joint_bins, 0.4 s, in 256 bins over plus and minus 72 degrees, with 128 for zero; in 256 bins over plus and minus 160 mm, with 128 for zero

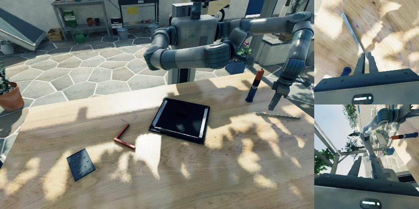R joints 95 24 -70 57 -12 93 36, 619 -32 485, -56 83 -7, -19 -21 -96, 39. L joints 111 34 -125 90 -71 68 94, 666 247 82, 0 0 -100, 74 -68 0, 13. Torso joints 590. Base. Camera 1225 -558 743, -75 17 -64, 24 97 -3

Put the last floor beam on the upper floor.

128 128 128 128 128 128 128 78 123 135 131 122 124 131 138 25 130 128 128 128
